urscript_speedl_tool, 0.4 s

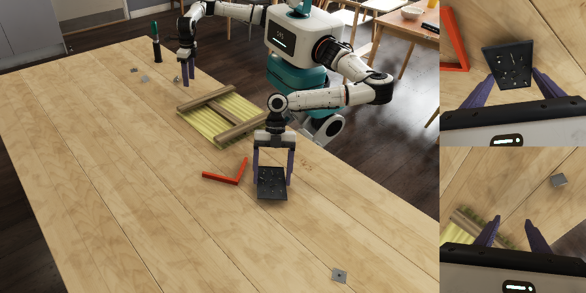R -147 756 1353, -1 100 0, 29 1 96, 62. L 168 793 748, -4 89 -46, 100 1 -7, 96. Base. Camera 839, 0 65 76, 100 1 0

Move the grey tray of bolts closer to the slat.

speedl(in_tool([0.000, 0.000, 0.000, 0.00, 0.00, 0.00]), a=5) # right
rq_move(131) # right
speedl(in_tool([0.148, 0.039, -0.070, 0.13, -0.01, 0.24]), a=5) # left
rq_move(84) # left
set_base([0.000, 0.000, 0.000])
